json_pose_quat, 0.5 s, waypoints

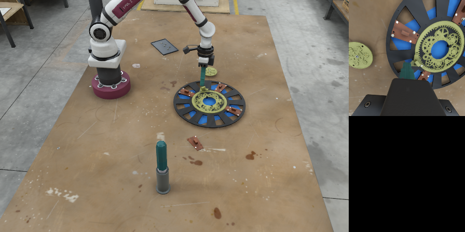R 411 40 790, -1 -11 -99, -14 -98 11, 0. Camera 385 -996 1563, -7 72 -69, 100 10 0
{"arm": {"position": [0.411, 0.040, 0.790], "rotation": [0.056, 0.996, -0.071, 0.001], "gripper": 0.000}}

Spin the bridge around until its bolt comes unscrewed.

{"arm": {"position": [0.410, 0.039, 0.787], "rotation": [0.055, 0.996, -0.071, -0.002]}}
